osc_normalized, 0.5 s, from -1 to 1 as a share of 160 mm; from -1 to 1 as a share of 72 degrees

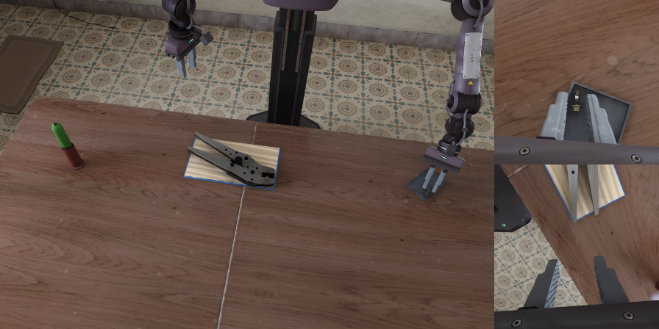R 421 -292 342, 0 0 -100, 92 -39 0, 38. L 515 501 35, 59 -20 -78, -43 -90 -10, 20. Base. Camera 1321 9 1170, -58 -8 -81, -15 99 1

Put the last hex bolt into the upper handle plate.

[0.000, 0.000, 0.000, 0.000, 0.000, 0.000, 0.31, -0.005, 0.004, -0.076, 0.000, 0.000, 0.000, 0.64, 0.000, 0.000, 0.000]
